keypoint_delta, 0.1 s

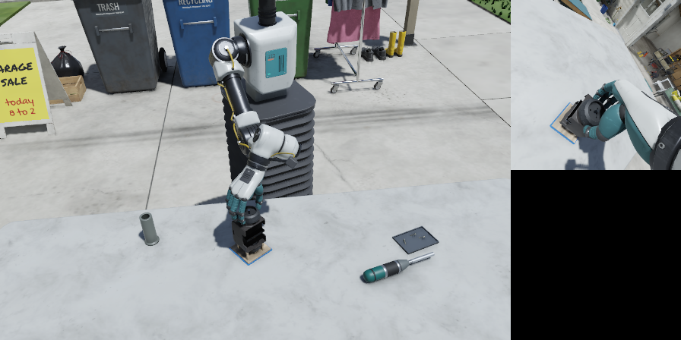R -65 838 962, -2 100 0, -66 -2 -75, 58, tips 15 10 124, 21 83 125, 4 83 125, -12 77 122, -28 79 109. Base. Camera 1750, -3 58 81, 100 6 0

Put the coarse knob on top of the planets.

R500500500503500503497500497t500497500i500503500m500502500r500507500l500507500 B500500500
